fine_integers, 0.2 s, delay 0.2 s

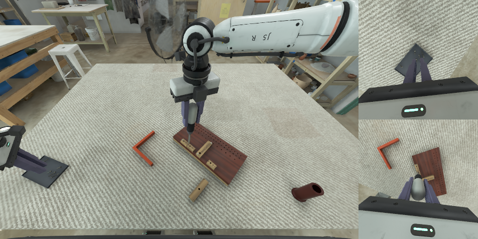R 451 -42 212, 0 0 -100, 34 -94 0, 34. L 340 538 62, 0 -4 -100, -86 -51 2, 14. Base. Head 0 48. Camera 149 0 554, 67 0 -74, 0 -100 0
45093,-4245,21248,30940,5411,-79,3443,34048,53751,6163,27007,-15403,371,1356,0,0,0,4,8373

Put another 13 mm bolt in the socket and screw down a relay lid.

45067,-4229,21371,30936,5410,-79,46,33818,55648,4166,27473,-15312,91,1356,2,0,0,3,8379
